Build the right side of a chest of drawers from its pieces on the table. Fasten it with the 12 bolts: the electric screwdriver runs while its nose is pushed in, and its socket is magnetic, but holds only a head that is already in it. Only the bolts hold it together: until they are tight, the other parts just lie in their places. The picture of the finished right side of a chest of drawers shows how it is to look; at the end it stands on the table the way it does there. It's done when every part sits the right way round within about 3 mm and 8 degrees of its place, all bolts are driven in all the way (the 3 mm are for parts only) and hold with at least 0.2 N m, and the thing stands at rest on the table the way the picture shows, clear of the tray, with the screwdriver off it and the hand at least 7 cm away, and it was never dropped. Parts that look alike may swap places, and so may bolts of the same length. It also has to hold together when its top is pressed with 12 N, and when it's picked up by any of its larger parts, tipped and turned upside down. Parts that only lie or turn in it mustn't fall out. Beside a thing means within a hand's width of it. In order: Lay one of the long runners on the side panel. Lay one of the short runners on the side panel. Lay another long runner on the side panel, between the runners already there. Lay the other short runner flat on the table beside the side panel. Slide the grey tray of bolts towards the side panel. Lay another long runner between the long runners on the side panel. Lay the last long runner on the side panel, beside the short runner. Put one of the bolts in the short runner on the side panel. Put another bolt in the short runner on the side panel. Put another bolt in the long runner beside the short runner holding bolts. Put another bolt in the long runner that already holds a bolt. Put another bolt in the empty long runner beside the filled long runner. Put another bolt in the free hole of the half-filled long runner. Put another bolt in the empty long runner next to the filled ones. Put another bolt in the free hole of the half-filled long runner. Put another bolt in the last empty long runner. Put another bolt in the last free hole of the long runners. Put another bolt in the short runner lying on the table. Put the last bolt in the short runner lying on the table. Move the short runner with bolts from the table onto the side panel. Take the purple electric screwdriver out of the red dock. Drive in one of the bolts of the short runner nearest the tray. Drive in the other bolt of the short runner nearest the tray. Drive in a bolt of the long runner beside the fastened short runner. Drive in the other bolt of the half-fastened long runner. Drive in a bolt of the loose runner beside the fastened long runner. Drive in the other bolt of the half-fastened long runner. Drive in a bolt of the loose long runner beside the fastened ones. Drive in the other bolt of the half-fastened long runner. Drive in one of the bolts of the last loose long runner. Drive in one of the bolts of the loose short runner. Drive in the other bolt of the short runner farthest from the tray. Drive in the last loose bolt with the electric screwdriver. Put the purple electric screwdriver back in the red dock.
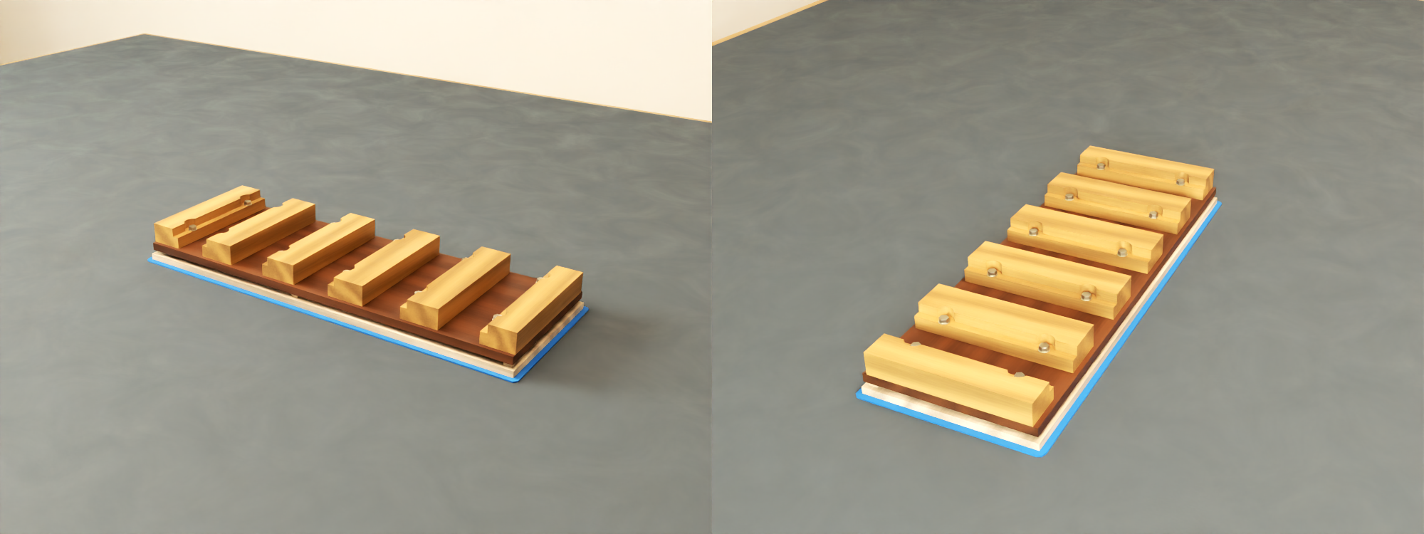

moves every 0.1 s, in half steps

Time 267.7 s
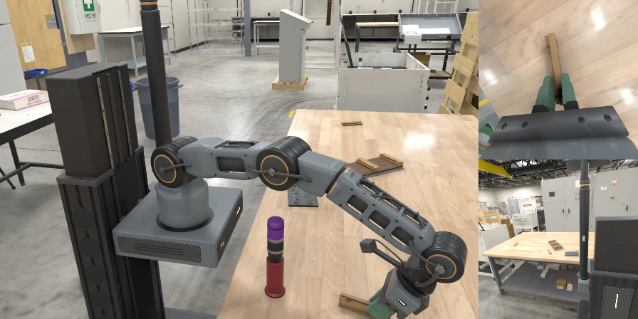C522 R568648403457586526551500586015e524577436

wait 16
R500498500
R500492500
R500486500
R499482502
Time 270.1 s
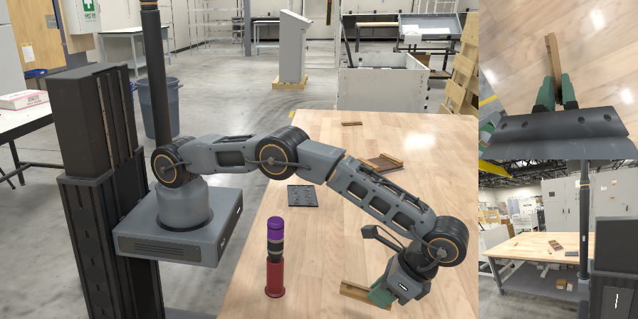C522 R569640406457587525551500586015e523571438

R512434543494504494500
R513440554485506489500
R515456561476510482500
R520474565466516473500
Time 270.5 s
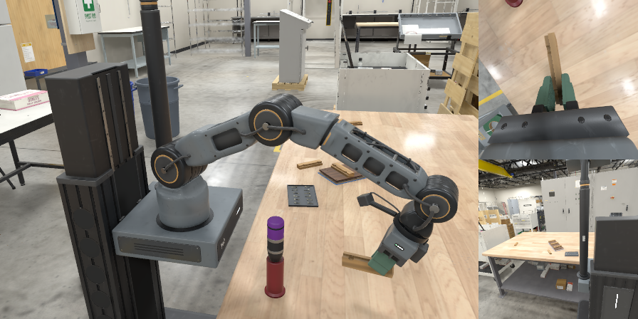C522 R572628416465592518555505584015e520553446

R523486568460520467500
R524492566457520464500
R524492564455520463500
R523492561456522466500
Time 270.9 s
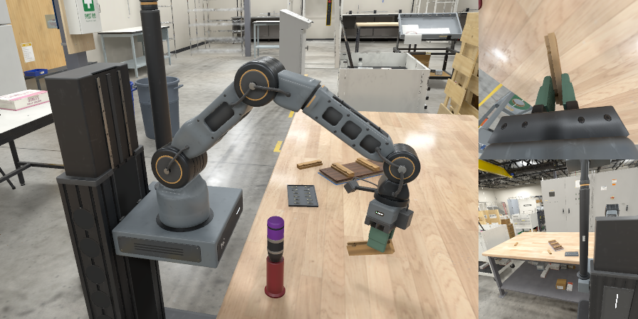C522 R576626430489599491568514572015e512537460

R521490561456522466500
R520492558458520466500
R518492556461518469500
R519492554463518470500
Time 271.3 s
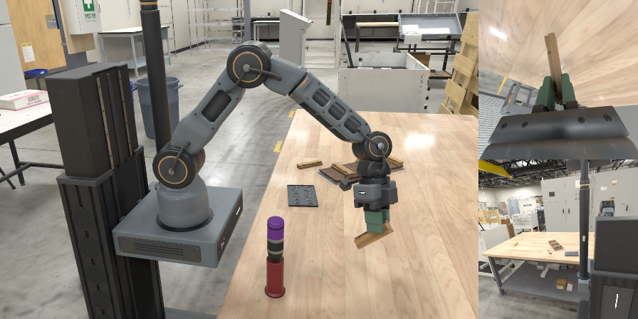C522 R580625441507593465580516558015e507531472

R517492553463518470500
R518492558461518469500
R517494562459520469500
R517492562458520466500
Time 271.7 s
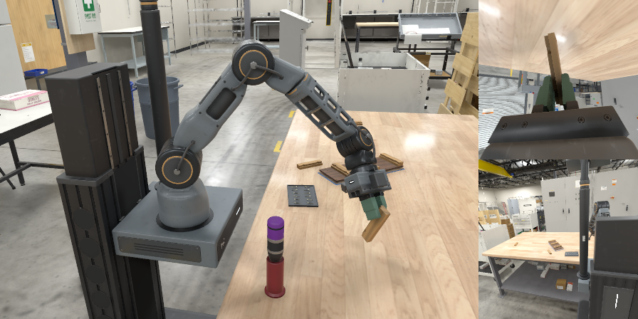C522 R584623454520574436591511541015e509532482

R516496564462518467500
R517504568468514474500
R515518567477512480500
R512530556486506490500
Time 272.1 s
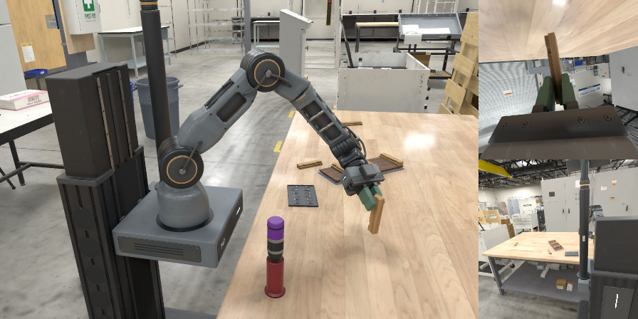C522 R587623466524554420595502530015e516539494

R510536541493502496500
R508534523
R505530512
R501520504
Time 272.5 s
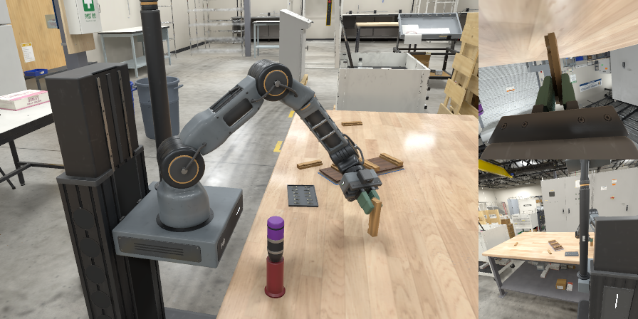C522 R589631474524550417596500528015e520546498

R499514502
hold
hold
hold
hold
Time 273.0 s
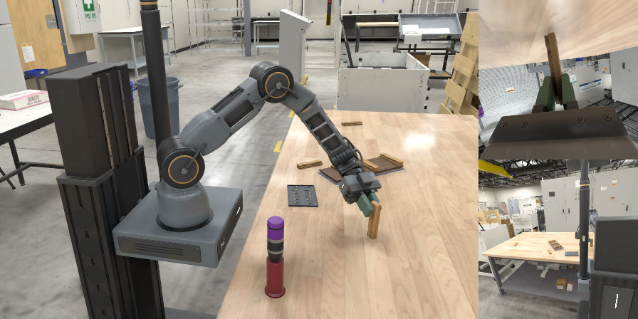C522 R589632474524550417596500528015e521547498

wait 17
R500502500
R500504500
R500506500
R500506500
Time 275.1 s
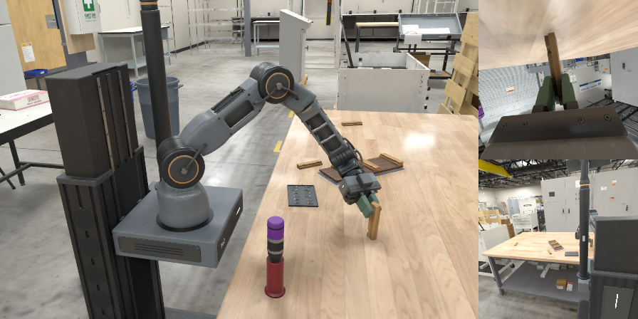C522 R589633474524550417596500528015e521547498

R501506498
R501506498
R500508500
R500500500
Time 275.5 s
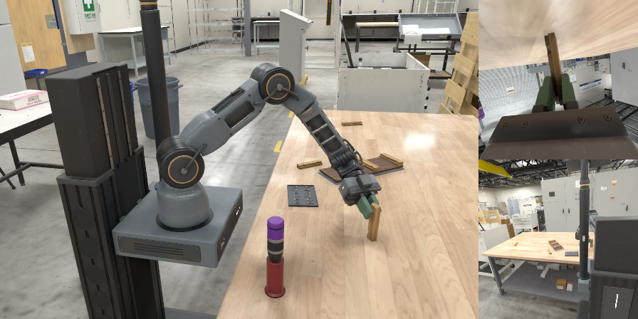C522 R589634474524549416596500528015e522548499

hold
hold
hold
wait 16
R498502499501502498536
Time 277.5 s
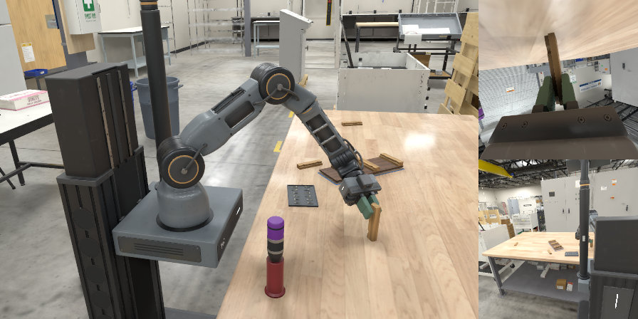C522 R589634474524550417596500528015e522547498

hold
R500502500500500500500
hold
hold
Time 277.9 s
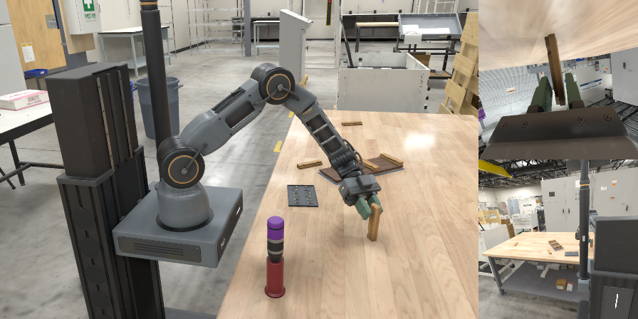C522 R589634474524550417596500528030e522548499

hold
hold
hold
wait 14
R500498500
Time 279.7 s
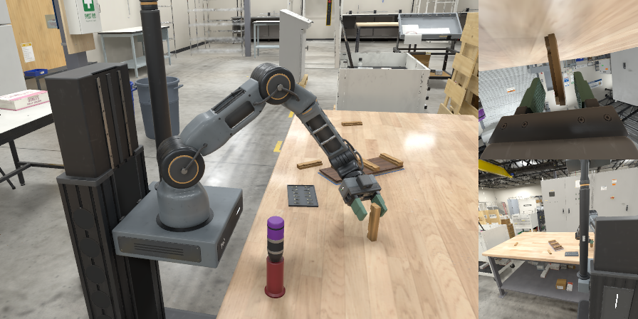C522 R589634474524550417596500528051e522548499

R499494504
R498490506
R497486510
R497484510
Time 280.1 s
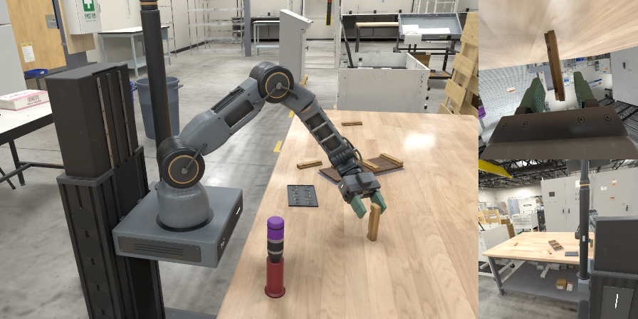C522 R589632475524550417596500528051e521547499

R497484510
R495478509
R493466508
R489452507502500501500
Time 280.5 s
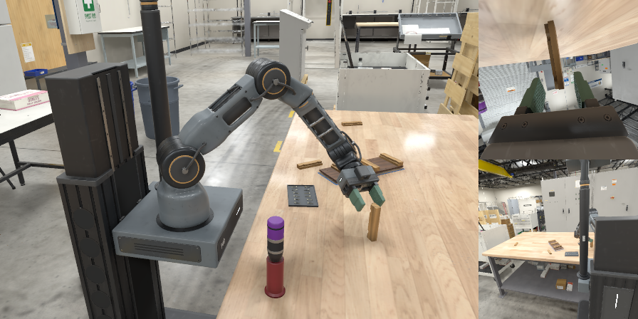C522 R588627477524550417596500528051e518544499

R487442500506502502500
R485440493511508504500
R486450490520514508500
R488468490532520512500
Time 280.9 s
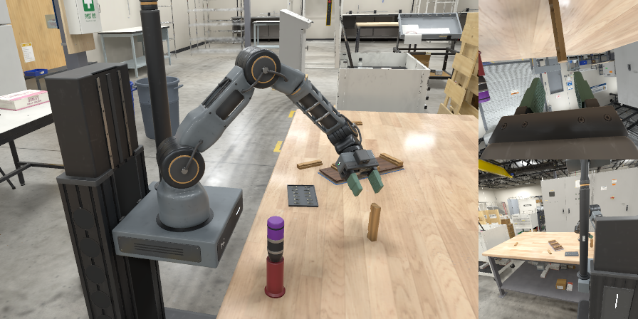C522 R585616477519557420597501523051e512536496

R489488495542524513500
R492500500552526514500
R493506504557526513500
R494506505559524512500
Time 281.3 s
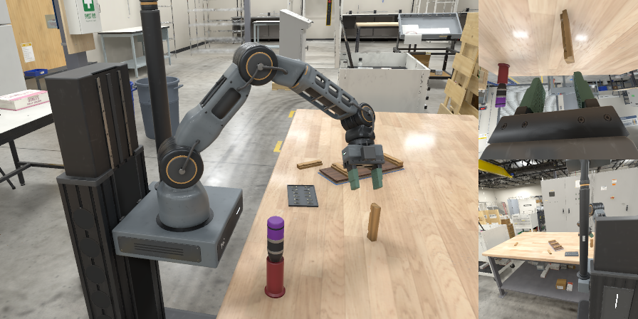C522 R583615476502579439600504509051e510533490

R494506506560522510500
R494504506561520506500
R495504509563520505500
R496502507563520500500
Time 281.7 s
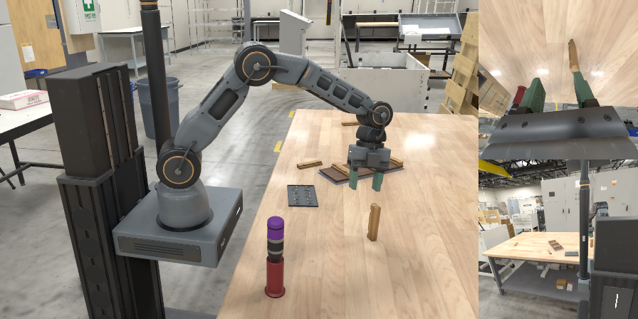C522 R582616478490598485599510495051e510532482

R498502508561520498500
R498500508562520494500
R498498508561522492500
R498498506560524489500
